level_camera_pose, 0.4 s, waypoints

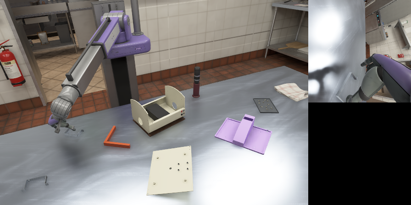R -501 656 837, 15 89 43, -97 4 26, 59, tips 15 -6 121, 16 100 120, 6 37 87, -9 31 78, -18 32 70. Base. Camera 711, -3 53 84, 100 6 0
R375664459515589543403504526059t500500500i500500500m500500500r500500500l500500500 B500500500

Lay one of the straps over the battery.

R380675462516589542404504527059t500499500r500500499l501500501
